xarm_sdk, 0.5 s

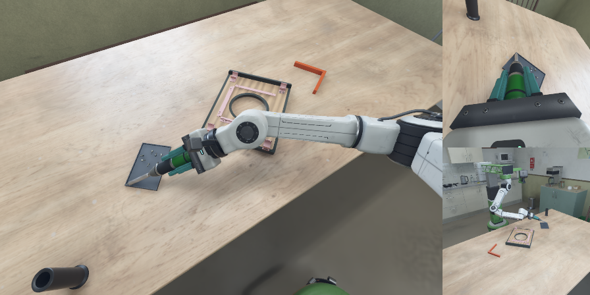R 757 154 91, 32 80 -51, 87 -4 49, 31. Base. Head -31 59. Camera 500 160 549, 44 -27 -86, -52 -85 0
arm.set_servo_cartesian([756.9, 154.2, 91.1, 136.1, -44.9, 121.6])
arm.set_gripper_position(279)
base.move(0.0, 0.0, 0.0)
head.move(-31.3, 59.2)

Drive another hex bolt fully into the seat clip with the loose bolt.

arm.set_servo_cartesian([757.2, 158.2, 91.5, 163.6, -57.9, 87.6])
arm.set_gripper_position(4)
base.move(0.0, 0.1, 0.0)
